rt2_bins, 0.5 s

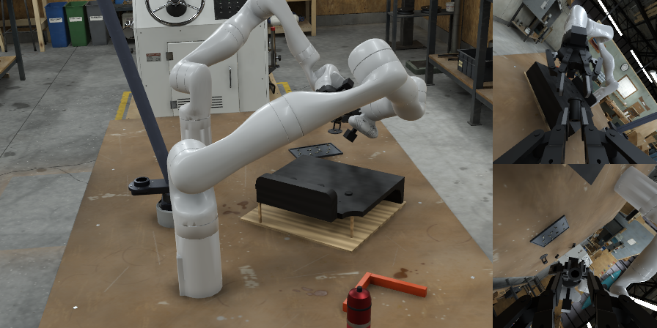R 477 217 186, -37 84 -39, -79 -7 61, 38. L 457 283 165, -11 -99 -7, -69 2 73, 16. Camera 100 -1606 814, 5 92 -38, 100 -7 -4

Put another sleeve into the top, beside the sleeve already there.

0 125 137 125 128 128 128 141 128 128 128 128 128 128 254
